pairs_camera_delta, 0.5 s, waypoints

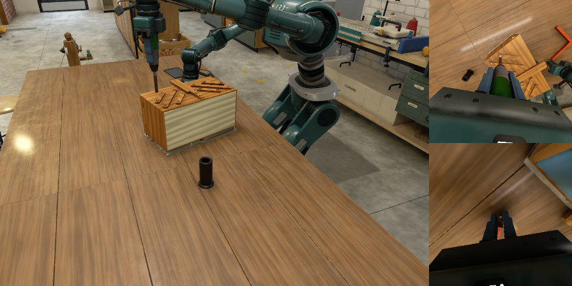R -98 -175 1394, 0 85 53, -8 52 -85, 13. L -189 -265 967, 0 85 53, 24 -51 82, 31. Base. Camera 1373, 0 -85 -53

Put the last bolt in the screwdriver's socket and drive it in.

R: position x=+0 y=+5 z=+4 rotation rx=+0.0 ry=+0.2 rz=+0.2 | L: position x=+0 y=+0 z=+0 grip=-29
